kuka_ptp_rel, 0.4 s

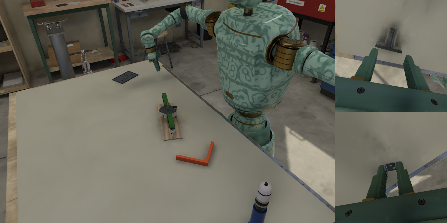R joints 80 95 -91 99 -111 95 5, 316 -536 51, -21 13 -97, -53 -85 0, 19. L joints 105 96 -97 66 -121 103 -62, 323 724 134, 0 0 -100, 1 -100 0, 46. Torso joints 249. Base. Camera 910 883 779, -34 -75 -57, -89 44 -5

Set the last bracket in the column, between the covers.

R: PTP_REL {A1 0.82, A2 -6.54, A3 4.64, A4 8.85, A5 -3.74, A6 5.33, A7 11.57}
R: GRIP(0.0)
L: PTP_REL {A1 -0.18, A2 0.02, A3 0.21, A4 0.03, A5 0.07, A6 -0.08, A7 -1.41}
